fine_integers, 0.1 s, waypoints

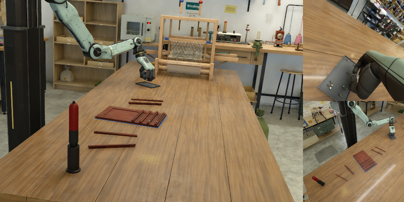R 472 491 34, -13 5 -99, 93 -36 -13, 0, tips 22 43 127, 24 69 129, 8 53 87, -13 49 77. Base. Camera 1140 -1741 566, -26 93 -28, 96 29 7
47176,49098,3403,-24971,-17165,1192,0,2212,4300,12713,2446,6942,12937,779,5279,8667,-1345,4860,7704,0,0,0

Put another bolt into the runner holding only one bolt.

47664,48846,3381,-23891,-18867,1038,40,2306,4664,12609,2516,6616,12812,773,5272,8497,-1342,4853,7528,106,0,0
